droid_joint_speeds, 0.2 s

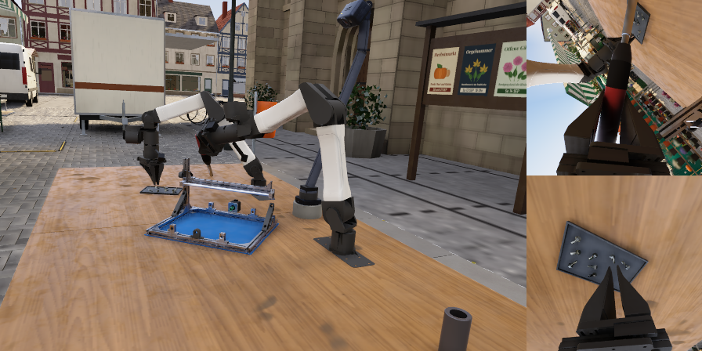R joints -20 36 75 69 90 55, 449 -402 41, 0 0 -100, 96 27 0, 10. L joints 60 12 107 -15 94 42, 319 -183 204, 55 -80 -24, 54 56 -63, 31. Camera 655 1112 408, -39 -90 -21, -92 39 5

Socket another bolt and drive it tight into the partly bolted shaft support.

[0.00, 0.00, 0.01, 0.00, 0.00, 0.00, 0.87, 0.00, 0.00, 0.00, 0.00, 0.00, 0.00, 0.72]
